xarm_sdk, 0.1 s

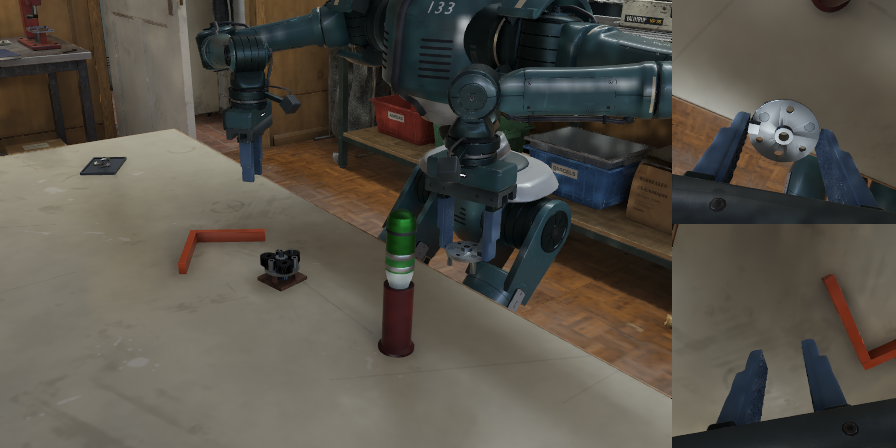R 374 -137 106, 0 0 -100, 75 66 0, 31. L 295 318 113, -2 3 -100, 20 -98 -3, 56. Base. Camera 923 886 499, -54 -75 -40, -81 58 0
right.set_servo_cartesian([373.7, -137.3, 106.1, -179.8, 0.0, 131.1])
right.set_gripper_position(238)
left.set_servo_cartesian([294.6, 318.0, 112.9, -178.4, 0.8, 11.8])
left.set_gripper_position(435)
base.move(0.0, 0.0, 0.0)

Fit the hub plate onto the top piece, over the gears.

right.set_servo_cartesian([373.8, -137.5, 105.6, -179.9, 0.0, 131.1])
left.set_servo_cartesian([302.3, 267.1, 110.9, -178.9, 0.9, 12.0])
left.set_gripper_position(387)
